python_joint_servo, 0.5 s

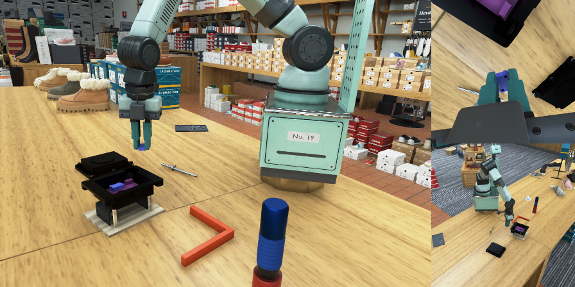R joints -10 45 27 111 -42 34 -36, 395 190 134, 3 -5 -100, 98 22 2, 16. Camera 81 870 389, 17 -93 -32, -98 -19 4
arm.servo_j([-0.177, 0.785, 0.465, 1.944, -0.725, 0.591, -0.634])
arm.gripper.move(0.016)

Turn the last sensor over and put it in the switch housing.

arm.servo_j([-0.206, 0.804, 0.618, 1.771, -0.711, 0.816, -0.936])
arm.gripper.move(0.013)
